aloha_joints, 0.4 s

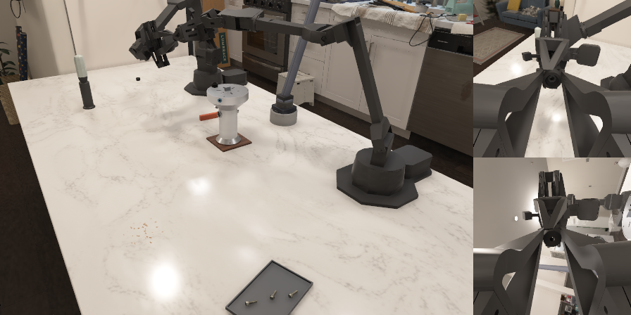R joints 22 14 109 108 99 -31, 349 -146 315, -32 88 35, -13 32 -94, 19. L joints 63 23 64 15 25 -16, 341 -129 322, 33 -87 -36, -94 -35 0, 19. Camera 831 974 565, -47 -73 -49, -84 54 0
[1.099, 0.405, 1.118, 0.259, 0.430, -0.275, 0.29, 0.386, 0.243, 1.895, 1.890, 1.731, -0.539, 0.28]

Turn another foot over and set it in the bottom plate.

[1.099, 0.407, 1.114, 0.256, 0.432, -0.274, 0.23, 0.384, 0.244, 1.891, 1.891, 1.733, -0.539, 0.51]
